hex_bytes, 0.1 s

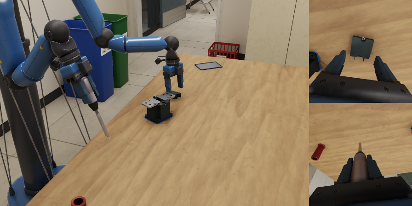R -214 464 947, 38 91 -14, 35 -1 94, 35. L 91 683 1479, 8 99 -8, 72 -1 69, 75. Base. Camera 737, -1 46 89, 100 2 0

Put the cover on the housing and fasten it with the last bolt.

800800800800800800B827F97F581F800800800350800800800
